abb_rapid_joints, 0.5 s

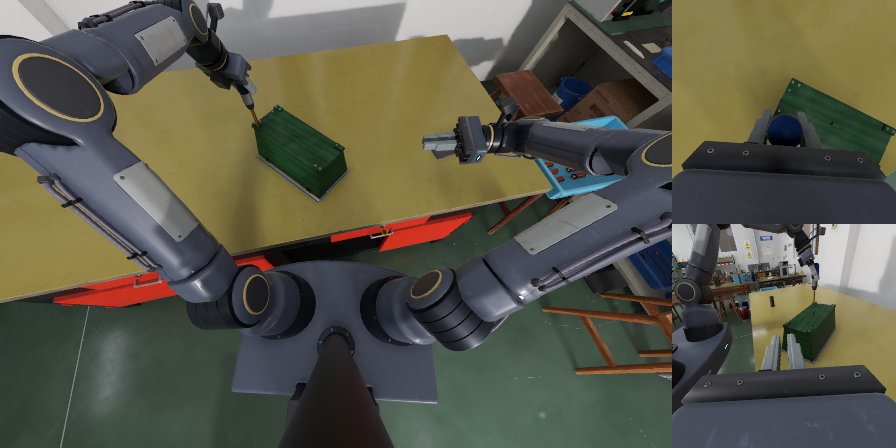R joints 39 34 17 92 45 88 52, 451 -209 1027, 0 99 -15, 100 0 0, 9. L joints 6 28 1 75 -13 50 -19, 621 289 1034, 45 -11 -88, -26 -97 -1, 36. Torso joints 480. Base. Camera 30 2 1469, 39 2 -92, 5 -100 0
T_ROB_R: MoveAbsJ [39.5,33.8,17.0,91.7,44.9,88.2,51.9], vmax, fine, tool0;
T_ROB_R: g_MoveTo 9.5;
T_ROB_L: MoveAbsJ [5.5,28.0,1.3,74.9,-12.6,50.0,-18.6], vmax, fine, tool0;
T_ROB_L: g_MoveTo 35.7;
Set_torso [479.6];
Set_base [0.0,0.0,0.0];

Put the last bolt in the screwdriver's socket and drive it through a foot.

T_ROB_R: g_MoveTo 9.7;
T_ROB_L: MoveAbsJ [5.6,28.0,1.3,75.3,-12.6,49.5,-18.6], vmax, fine, tool0;
T_ROB_L: g_MoveTo 0.0;
